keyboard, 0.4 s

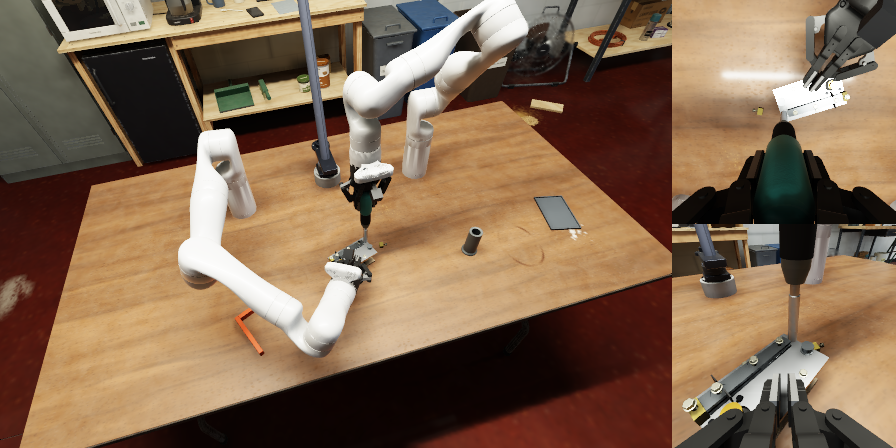R 9 850 580, 25 41 87, 96 0 -28, 6. L 43 686 663, 1 100 0, -96 1 -26, 35. Camera 923, -4 76 65, 100 5 0

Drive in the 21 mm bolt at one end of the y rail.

R> z2 L> x10
